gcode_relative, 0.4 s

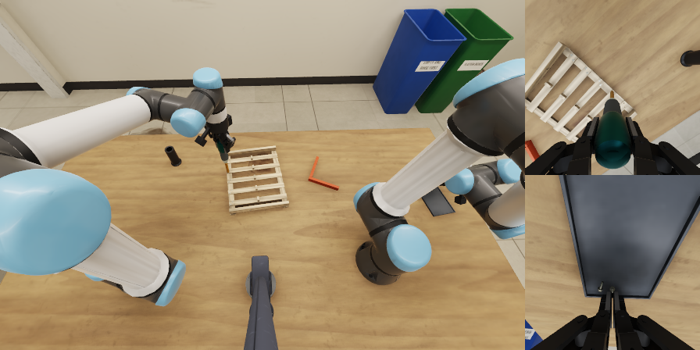R 365 -735 31, 39 9 -91, -21 98 0, 2. L 461 131 194, 0 1 -100, 64 77 1, 37. Camera -91 -2 850, 53 -2 -85, -3 -100 0

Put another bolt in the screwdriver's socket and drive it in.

T1 G91 G1 X-0.5 Y2.0 Z37.9 A0.0 B0.0 C0.0 S0.0
T2 G91 G1 X0.0 Y0.0 Z0.0 A0.0 B0.0 C0.0 S27.3
